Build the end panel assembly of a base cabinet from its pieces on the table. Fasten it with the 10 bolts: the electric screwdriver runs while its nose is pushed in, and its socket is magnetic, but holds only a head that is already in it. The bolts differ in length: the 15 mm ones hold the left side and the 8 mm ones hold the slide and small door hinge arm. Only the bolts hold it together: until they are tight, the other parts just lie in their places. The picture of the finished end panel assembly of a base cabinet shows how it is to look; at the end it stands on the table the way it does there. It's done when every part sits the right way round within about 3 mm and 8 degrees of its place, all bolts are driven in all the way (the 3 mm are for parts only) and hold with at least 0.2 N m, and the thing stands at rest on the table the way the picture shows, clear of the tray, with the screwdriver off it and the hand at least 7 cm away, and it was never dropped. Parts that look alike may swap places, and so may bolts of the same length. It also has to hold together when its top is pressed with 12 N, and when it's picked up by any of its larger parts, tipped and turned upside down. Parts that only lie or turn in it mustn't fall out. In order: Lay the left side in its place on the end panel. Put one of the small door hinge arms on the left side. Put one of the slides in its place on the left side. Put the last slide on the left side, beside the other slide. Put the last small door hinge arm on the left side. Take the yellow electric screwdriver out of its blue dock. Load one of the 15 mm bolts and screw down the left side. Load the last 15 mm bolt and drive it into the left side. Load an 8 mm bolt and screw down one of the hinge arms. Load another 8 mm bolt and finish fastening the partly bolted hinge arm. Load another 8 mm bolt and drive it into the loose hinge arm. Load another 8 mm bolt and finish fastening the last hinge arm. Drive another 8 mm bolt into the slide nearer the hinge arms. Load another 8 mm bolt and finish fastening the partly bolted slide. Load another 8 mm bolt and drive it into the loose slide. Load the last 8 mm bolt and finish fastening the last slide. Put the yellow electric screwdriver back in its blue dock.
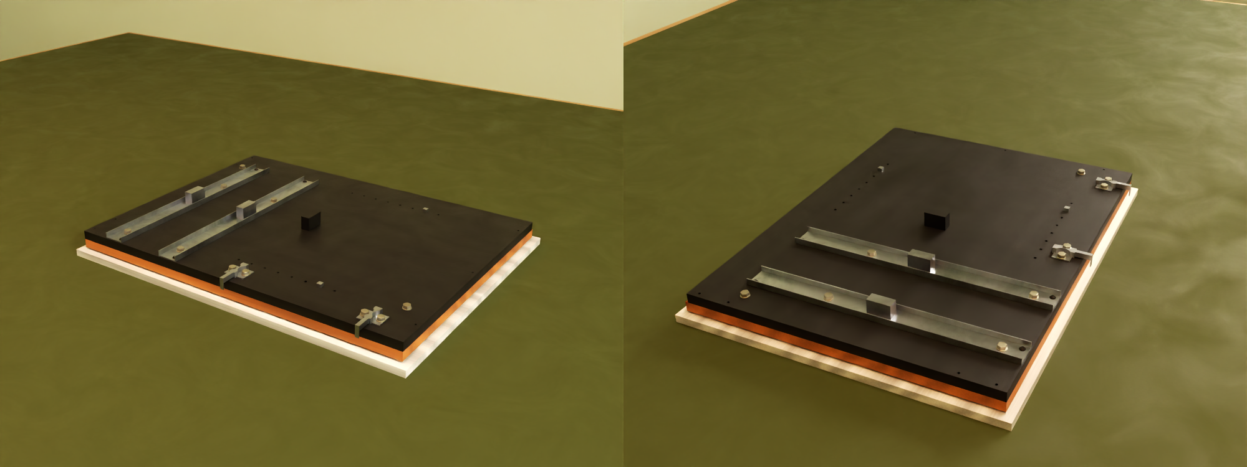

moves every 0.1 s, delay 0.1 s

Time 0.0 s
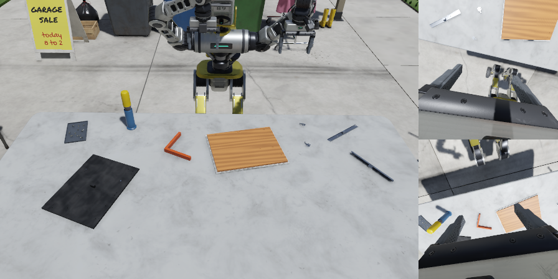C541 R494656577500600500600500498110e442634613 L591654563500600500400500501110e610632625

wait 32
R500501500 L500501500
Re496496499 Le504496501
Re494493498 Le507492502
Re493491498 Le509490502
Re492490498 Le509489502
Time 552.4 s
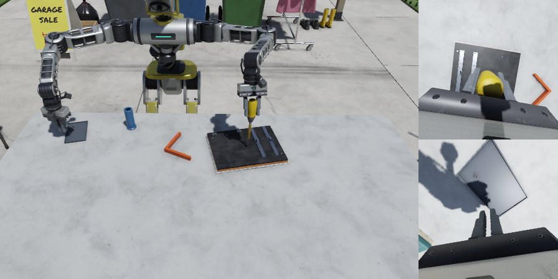C541 R332735529500600501597500475010e323659597 L547695504504593463401500489037e566650593

L523511497
L510511500
L503506500
L500502500
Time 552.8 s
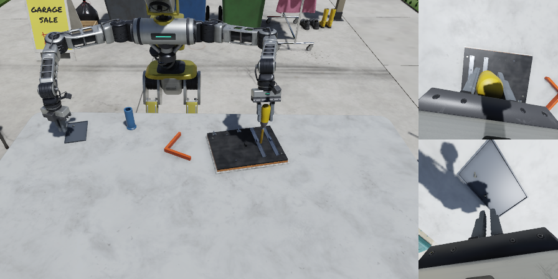C541 R332735529500600501597500475010e323659597 L558700503503593463400500491037e567652594

hold
hold
hold
hold
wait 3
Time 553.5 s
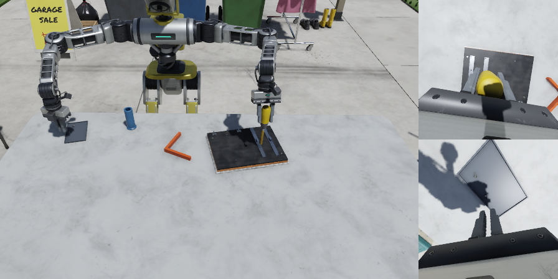C541 R332735529500600501597500475010e323659597 L558701503503593463400500491037e567653594

hold
hold
hold
hold
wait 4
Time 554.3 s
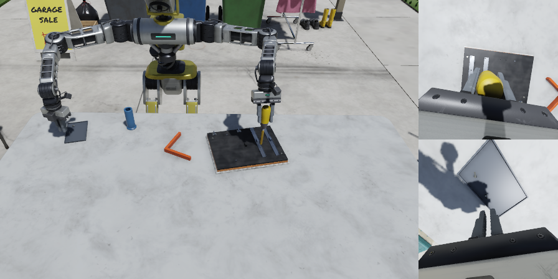C541 R332735529500600501597500475010e323659597 L558701503503593463400500491037e567653594

hold
hold
hold
hold
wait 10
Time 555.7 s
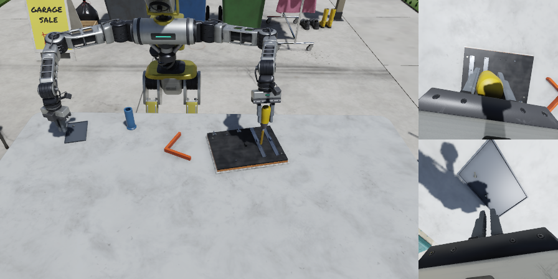C541 R332735529500600501597500475010e323659597 L558701503503593463400500491037e567653594

hold
hold
hold
hold
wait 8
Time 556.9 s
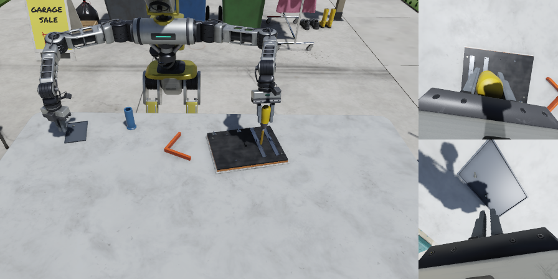C541 R332735529500600501597500475010e323659597 L558701503503593463400500491037e567653594

hold
hold
hold
hold
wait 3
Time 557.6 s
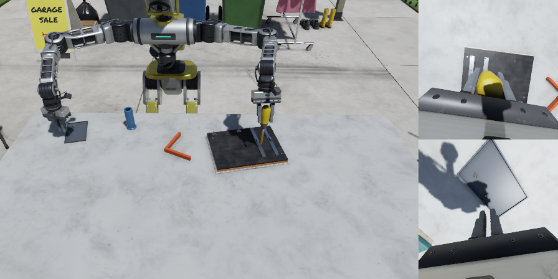C541 R332735529500600501597500475010e323659597 L558701503503593463400500491037e567653594

hold
hold
hold
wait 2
L500500500
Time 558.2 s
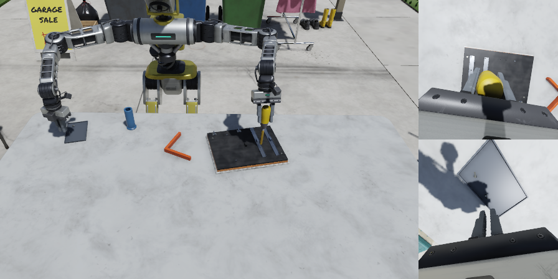C541 R332735529500600501597500475010e323659597 L558701503503593463400500491037e567653594

L499501500
L499503500
L499504500
L499503500
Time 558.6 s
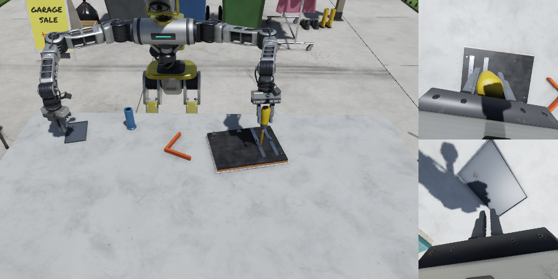C541 R332735529500600501597500475010e323659597 L558702502503593463400500491037e567653594

L499501501
L499500501e500497501
hold
hold
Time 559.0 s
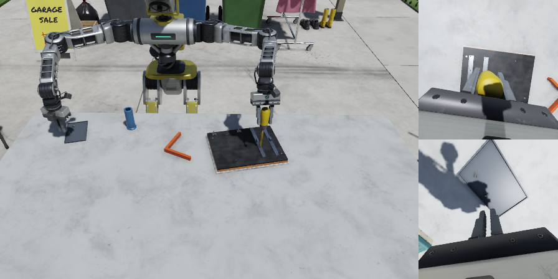C541 R332735529500600501597500475010e323660597 L558704503503593463400500491037e567652594

hold
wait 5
L501499500
L500500500
L499502500
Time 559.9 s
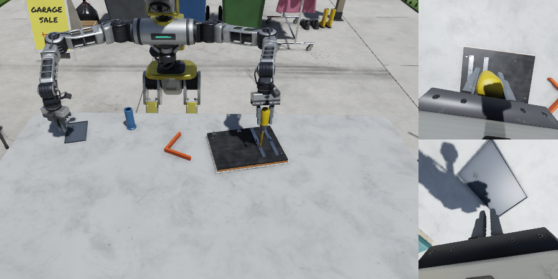C541 R332735529500600501597500475010e323660597 L558703502503593463400500491037e567652594

L499503501
L500502501
L500501500
hold
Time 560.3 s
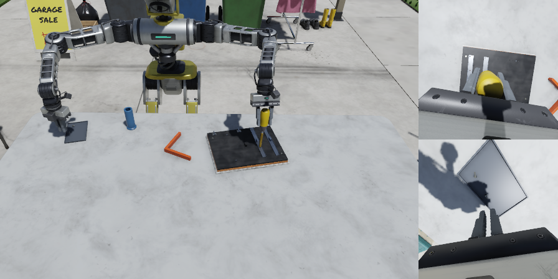C541 R332735529500600501597500475010e323660597 L558705503503593463400500491037e567653594

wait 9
L500500501
L500501501
L501501499
L502500497
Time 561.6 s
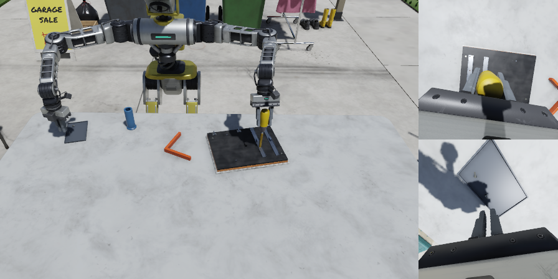C541 R332735529500600501597500475010e323660597 L558705503503593463400500491037e567653594

L501499499
L500499502
L500499504
L500500504
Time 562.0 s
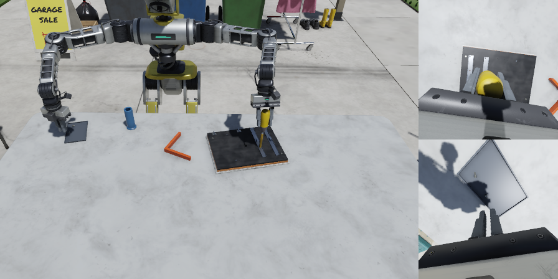C541 R332735529500600501597500475010e323660597 L558706502503593463400500491037e567653594

L499500502
L498500500
L498500498
L497499498
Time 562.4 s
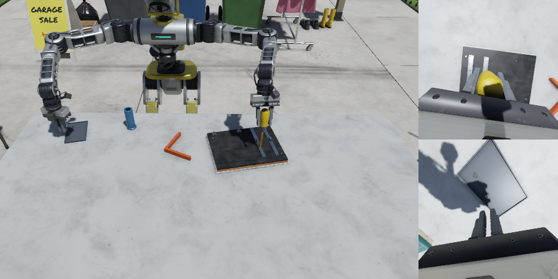C541 R332735529500600501597500475010e323660597 L558705503504593462400500491037e568653595

L498499499
L501499501
L503499502
L503499502
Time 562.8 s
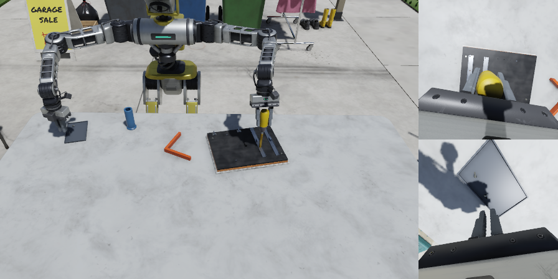C541 R332735529500600501597500475010e323660597 L557706502504593463400501491037e567653594

L501499501
L498500500
L497500499
hold
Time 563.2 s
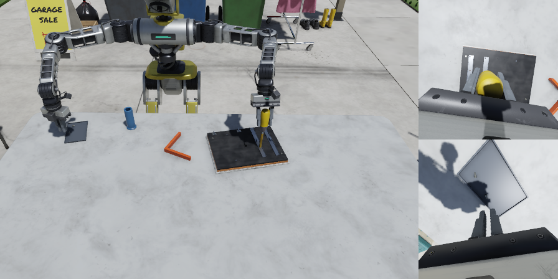C541 R332735529500600501597500475010e323660597 L558706503503593463400500491037e567653595

hold
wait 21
R500501501
R501504502
R503508505500499500500 L500500501
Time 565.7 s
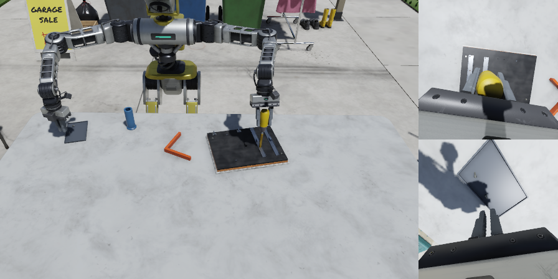C541 R333735529500600501597500475010e323660597 L557706502504593463400501491037e567653594

R503513508500498500500 L500502501
R503515509500498500500 L500503501
R503513506 L500505501
R502510503500499500500 L500505502
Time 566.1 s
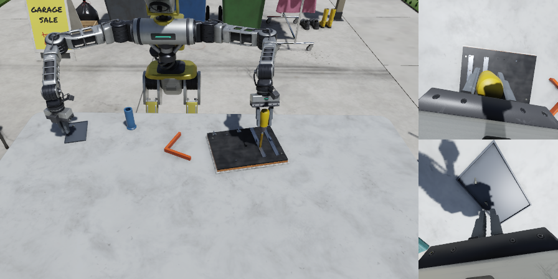C541 R334740532500600501597500478010e323661598 L557706503504593463400501491037e567653594

R501507502 L500505501
R501504501
R500502500
L500505501
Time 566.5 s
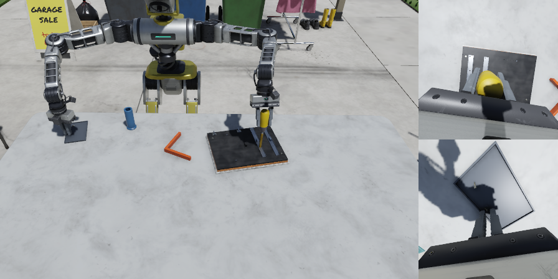C541 R334743533500600501598500478010e323662598 L558706503504593462400500491037e567654595

hold
R500500500500500500497
hold
hold
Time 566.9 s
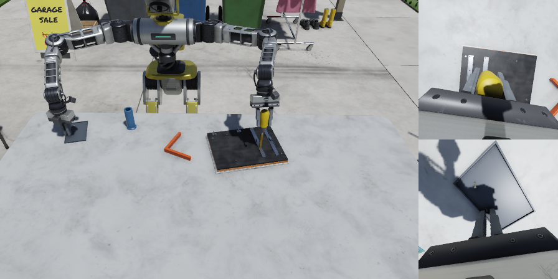C541 R334743533500600501598500478004e323662599 L557706503504592462400500491037e567654595

hold
hold
hold
R501500502
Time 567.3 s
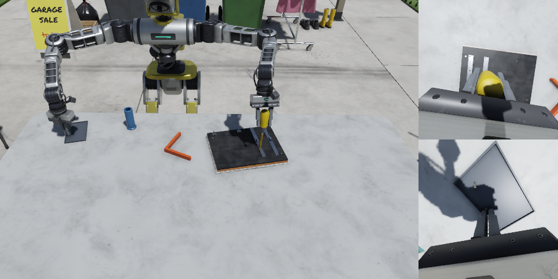C541 R334743533500600501598500478004e323662599 L558706503504592462400500491037e567654595

R501500504 L501505500
R501500506
R501500506
R501500505
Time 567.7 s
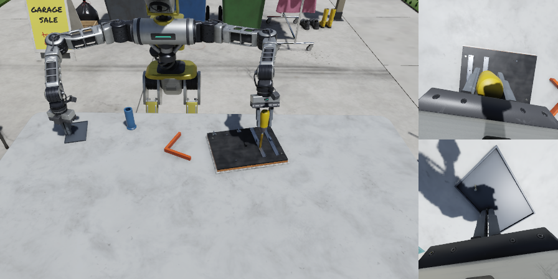C541 R334743535500600501598500478004e322662601 L558706503503593462400500491037e567654595

R501500504
R502500504
R502501505 L500504501
R501502504
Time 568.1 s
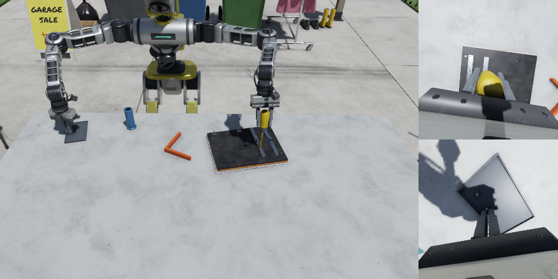C541 R335743537500600501598500478004e321662602 L558707503503593462400500491037e567654595

R501502503
R502502503
R501501503
R500500503
